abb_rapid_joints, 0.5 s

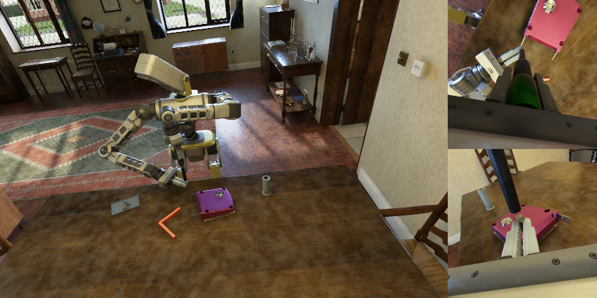R joints 31 54 -69 118 -121 1 -11, 402 -35 140, 47 86 -20, 88 -48 -1, 5. L joints 105 9 -83 86 -75 101 10, 405 -25 330, -1 2 -100, 94 34 0, 35. Torso joints 411. Base. Camera 1372 162 987, -82 2 -57, 10 99 -11
T_ROB_R: MoveAbsJ [31.0,54.1,-68.8,117.8,-121.0,1.4,-11.0], vmax, fine, tool0;
T_ROB_R: g_MoveTo 4.9;
T_ROB_L: MoveAbsJ [105.2,8.5,-83.2,86.1,-75.0,100.8,9.8], vmax, fine, tool0;
T_ROB_L: g_MoveTo 34.6;
Set_torso [411.2];
Set_base [0.0,0.0,0.0];

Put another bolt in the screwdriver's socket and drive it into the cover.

T_ROB_R: MoveAbsJ [28.7,53.6,-64.8,119.5,-121.5,4.4,-10.7], vmax, fine, tool0;
T_ROB_R: g_MoveTo 0.0;
T_ROB_L: MoveAbsJ [105.3,8.5,-83.1,86.0,-74.9,100.9,9.8], vmax, fine, tool0;
T_ROB_L: g_MoveTo 0.0;
Set_base [-0.2,-0.1,0.0];
